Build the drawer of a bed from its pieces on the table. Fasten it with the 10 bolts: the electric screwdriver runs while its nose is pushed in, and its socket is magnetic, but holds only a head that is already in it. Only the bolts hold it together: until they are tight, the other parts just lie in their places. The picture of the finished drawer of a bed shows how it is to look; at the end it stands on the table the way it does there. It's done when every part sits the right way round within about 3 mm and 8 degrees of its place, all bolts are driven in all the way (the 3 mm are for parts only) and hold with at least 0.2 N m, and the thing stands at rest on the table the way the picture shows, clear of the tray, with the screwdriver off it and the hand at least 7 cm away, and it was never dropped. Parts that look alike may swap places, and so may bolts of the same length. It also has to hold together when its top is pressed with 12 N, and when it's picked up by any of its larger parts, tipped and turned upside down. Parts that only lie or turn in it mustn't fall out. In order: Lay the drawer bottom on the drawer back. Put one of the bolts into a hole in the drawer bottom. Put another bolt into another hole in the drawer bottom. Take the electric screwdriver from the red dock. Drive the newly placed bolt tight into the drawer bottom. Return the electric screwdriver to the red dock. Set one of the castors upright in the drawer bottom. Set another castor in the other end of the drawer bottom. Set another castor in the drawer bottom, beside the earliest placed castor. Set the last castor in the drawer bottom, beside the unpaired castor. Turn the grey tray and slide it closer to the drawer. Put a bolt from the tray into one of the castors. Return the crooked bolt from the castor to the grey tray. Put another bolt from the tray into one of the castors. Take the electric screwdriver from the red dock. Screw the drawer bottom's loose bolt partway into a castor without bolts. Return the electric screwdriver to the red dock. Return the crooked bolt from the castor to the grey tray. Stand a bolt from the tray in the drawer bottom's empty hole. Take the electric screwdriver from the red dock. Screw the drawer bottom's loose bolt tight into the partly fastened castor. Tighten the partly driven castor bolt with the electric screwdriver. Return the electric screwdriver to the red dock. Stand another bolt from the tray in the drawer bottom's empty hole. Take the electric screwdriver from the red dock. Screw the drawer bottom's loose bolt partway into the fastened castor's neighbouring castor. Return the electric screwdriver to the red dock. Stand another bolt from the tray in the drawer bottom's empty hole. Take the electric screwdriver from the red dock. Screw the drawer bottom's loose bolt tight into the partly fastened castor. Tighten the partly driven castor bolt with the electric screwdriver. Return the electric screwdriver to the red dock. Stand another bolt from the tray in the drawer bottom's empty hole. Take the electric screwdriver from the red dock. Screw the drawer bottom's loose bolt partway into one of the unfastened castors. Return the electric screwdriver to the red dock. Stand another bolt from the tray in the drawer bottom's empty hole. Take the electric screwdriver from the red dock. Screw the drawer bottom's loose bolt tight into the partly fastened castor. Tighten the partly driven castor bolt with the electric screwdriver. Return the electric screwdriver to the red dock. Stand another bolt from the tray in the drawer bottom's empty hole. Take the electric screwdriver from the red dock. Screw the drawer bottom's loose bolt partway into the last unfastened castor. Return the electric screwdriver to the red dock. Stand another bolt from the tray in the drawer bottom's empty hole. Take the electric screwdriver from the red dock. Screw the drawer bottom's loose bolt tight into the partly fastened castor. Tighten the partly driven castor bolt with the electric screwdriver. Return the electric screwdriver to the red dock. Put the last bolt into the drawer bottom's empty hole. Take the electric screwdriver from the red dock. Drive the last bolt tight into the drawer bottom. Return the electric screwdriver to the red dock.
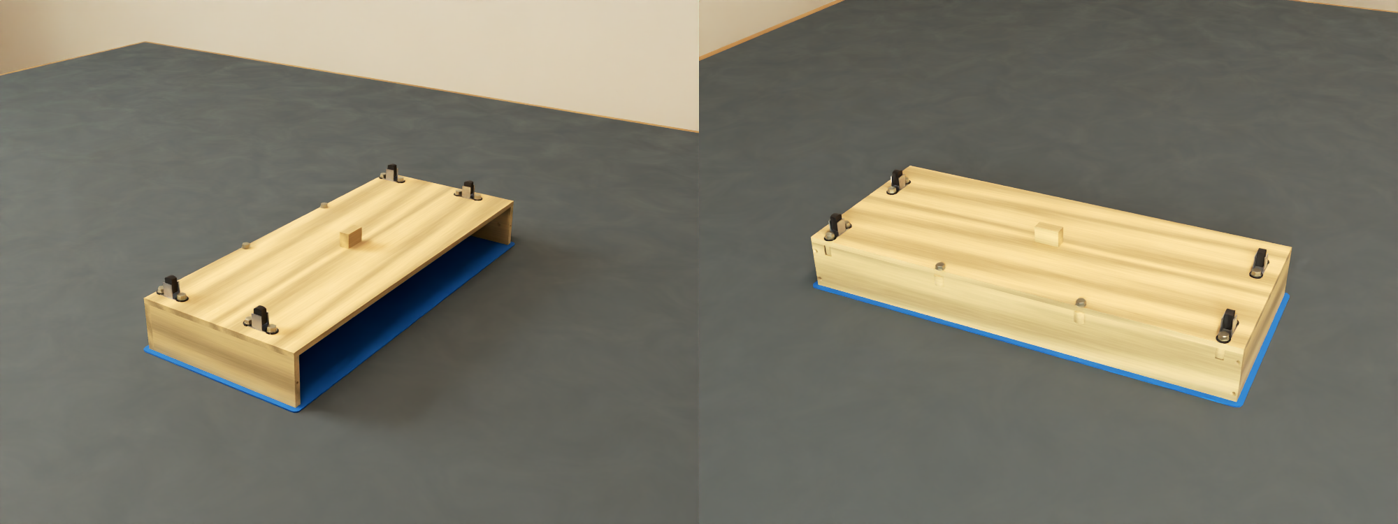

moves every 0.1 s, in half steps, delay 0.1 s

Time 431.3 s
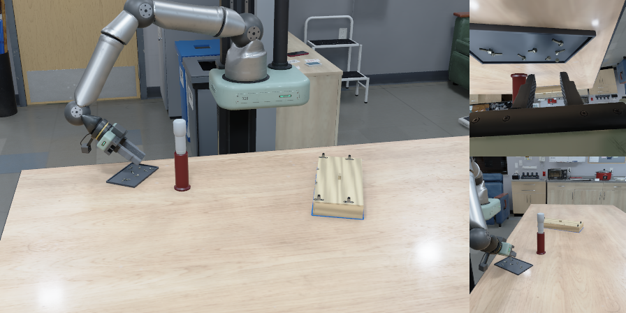C523 R427684672579559485519500598036e423581723

R500500503494532484500
R501500502494530484500
R501500502493530485500
R501502502491530486500
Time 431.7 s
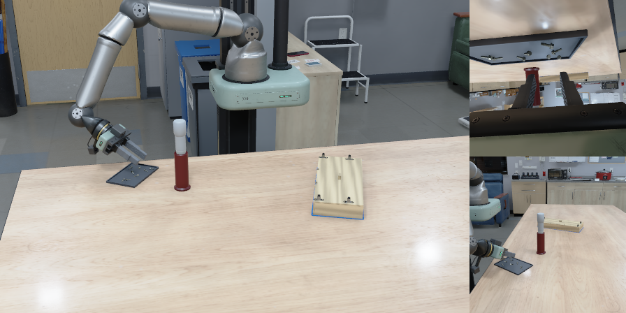C523 R428684673580548463542500591036e419583732

R503500503493526488500
R503500503495522491500
R501504502495514494500
R503508500496508495500
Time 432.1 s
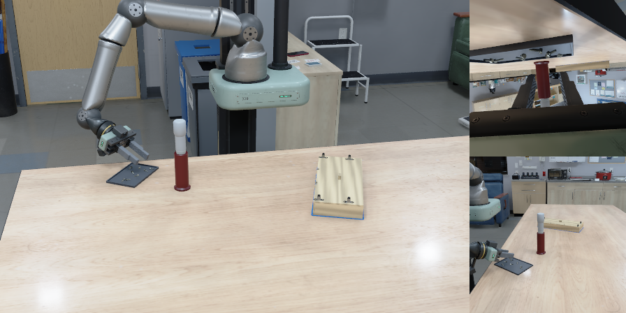C523 R428684673575539447558500582036e417585739

R503508500
R500504500500502500500
hold
hold
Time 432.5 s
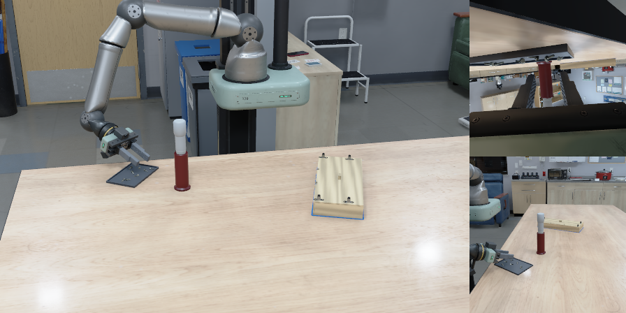C523 R428685673574538444560501580036e416586740

hold
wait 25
R503500500500500500474
R504510499500498500500
R506520495
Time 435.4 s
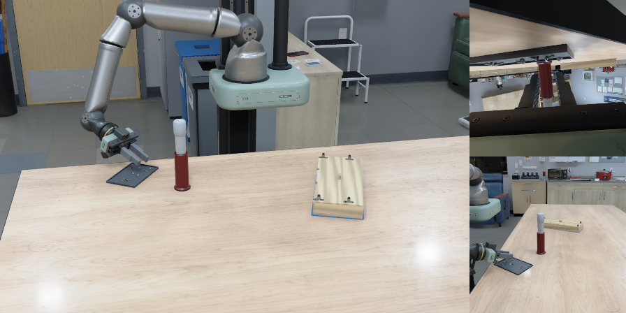C523 R429686673574538445560501580010e416586740

R506522495
R503518497
R502516499
R500512500
